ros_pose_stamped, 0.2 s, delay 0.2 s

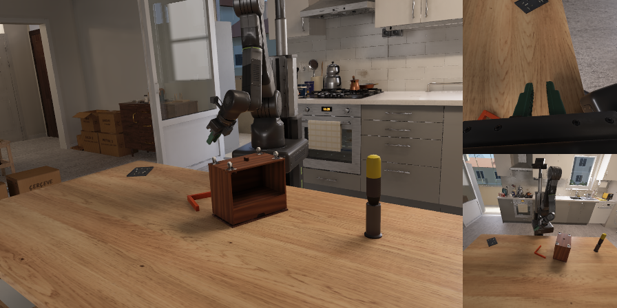R 284 -147 205, -24 -66 -71, -96 25 10, 20. Base. Camera 1608 633 503, -86 -45 -23, -45 89 -7
pose: {position: {x: 0.2843, y: -0.1474, z: 0.2048}, orientation: {x: 0.583, y: -0.719, z: 0.192, w: 0.326}}
gripper: {position: 0.0196}
base: {forward: 0.0000, left: 0.0000, turn_left: 0.000}

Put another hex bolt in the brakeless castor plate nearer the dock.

pose: {position: {x: 0.2576, y: -0.2399, z: 0.1879}, orientation: {x: 0.524, y: -0.742, z: 0.202, w: 0.368}}
base: {forward: 0.0000, left: 0.0001, turn_left: 0.000}
